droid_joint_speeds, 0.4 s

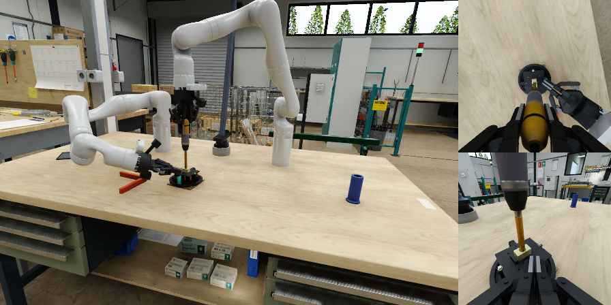R joints -22 94 -72 69 14 74 104, 474 -39 67, -57 75 -34, 80 60 0, 1. L joints 30 33 -23 80 13 70 56, 429 -18 226, 0 0 -100, 94 -34 0, 30. Camera 1278 377 410, -93 -24 -29, -26 96 3

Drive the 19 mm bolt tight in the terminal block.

[0.00, 0.00, 0.00, 0.00, 0.00, 0.00, 0.00, 0.96, -0.04, 0.01, -0.07, 0.00, 0.04, 0.01, -0.04, 0.76]
